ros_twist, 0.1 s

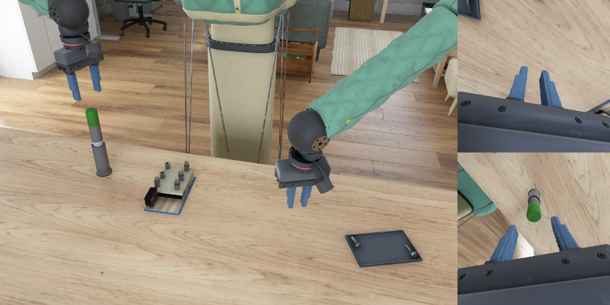R 557 -268 265, 0 0 -100, 94 -34 0, 56. L 666 310 96, -12 -4 -99, 38 -93 -1, 22. Base. Camera 1413 334 721, -81 -21 -55, -24 97 0

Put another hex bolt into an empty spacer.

right_twist: {linear: {x: -0.002, y: 0.007, z: 0.003}, angular: {x: 0.00, y: 0.00, z: 0.00}}
right_gripper: {position: 0.056}
left_twist: {linear: {x: 0.049, y: 0.242, z: -0.047}, angular: {x: -0.23, y: 0.57, z: 0.04}}
left_gripper: {position: 0.022}
cmd_vel: {linear: {x: 0.000, y: 0.000}, angular: {z: 0.00}}
